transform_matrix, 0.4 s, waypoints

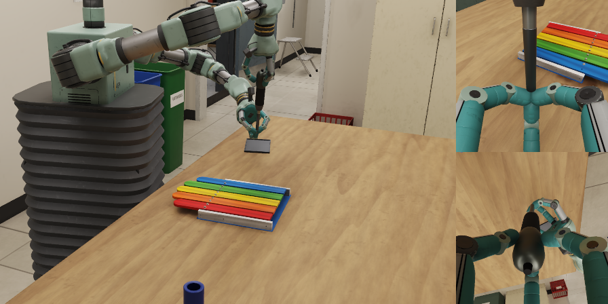R 536 57 1083, -3 22 -98, -55 81 20, 28, tips 0 -25 144, 18 10 143, -18 10 143. L 528 98 893, 32 -85 -41, -76 -49 42, 0, tips 0 7 133, 7 -5 133, -6 -4 133. Base. Camera 624 -1564 1421, -11 94 -34, 99 12 2
right matrix: -0.837 -0.546 -0.032 0.536 -0.539 0.813 0.220 0.057 -0.094 0.201 -0.975 1.083; gripper: 0.028; thumb: 0.000 -0.025 0.144; index: 0.018 0.010 0.143; middle: -0.018 0.010 0.143
left matrix: 0.557 -0.765 0.324 0.528 -0.176 -0.490 -0.854 0.098 0.812 0.418 -0.408 0.893; gripper: 0.000; thumb: 0.000 0.007 0.133; index: 0.007 -0.005 0.133; middle: -0.006 -0.004 0.133
base: 0.000 0.000 0.000

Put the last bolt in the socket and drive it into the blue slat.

right matrix: -0.837 -0.546 -0.031 0.536 -0.539 0.813 0.219 0.057 -0.095 0.200 -0.975 1.084; gripper: 0.013; thumb: -0.001 -0.010 0.138; index: 0.007 0.004 0.137; middle: 0.001 -0.004 0.130
left matrix: 0.537 -0.774 0.336 0.528 -0.122 -0.466 -0.877 0.097 0.834 0.430 -0.345 0.889; thumb: 0.000 0.005 0.131; index: 0.004 -0.002 0.130; middle: -0.004 -0.002 0.131
